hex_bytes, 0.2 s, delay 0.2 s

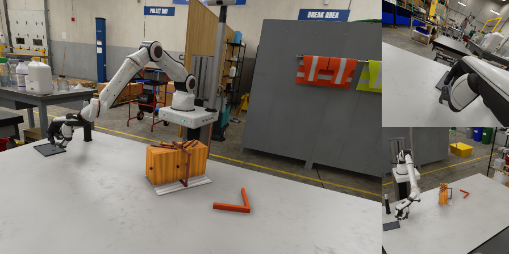R -602 447 948, -34 93 -14, -86 -24 45, 0, tips 24 53 154, 26 81 157, 9 62 105, -14 57 94, -30 55 84. Base. Camera 503, 3 30 95, 100 -10 0

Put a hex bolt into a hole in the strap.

7318A286F8767A69B8FF1800800800800800800800800800800800800800800800800800800
